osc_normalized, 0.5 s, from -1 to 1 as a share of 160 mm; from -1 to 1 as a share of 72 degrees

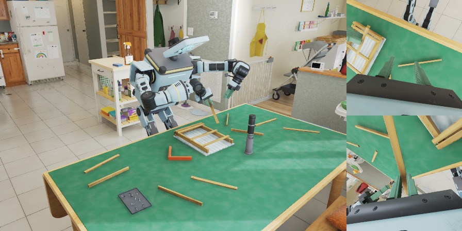R 509 9 185, 1 66 -75, -60 -60 -53, 15. L 506 186 198, -28 -37 -88, -26 92 -30, 51. Base. Camera 1703 -1288 804, -72 59 -37, 63 77 0

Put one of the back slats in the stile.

[0.284, -0.382, -0.099, -0.315, 0.189, -0.370, 1.00, -0.289, 0.568, -0.078, 0.065, -0.101, 0.301, -0.08, 0.000, 0.000, 0.000]
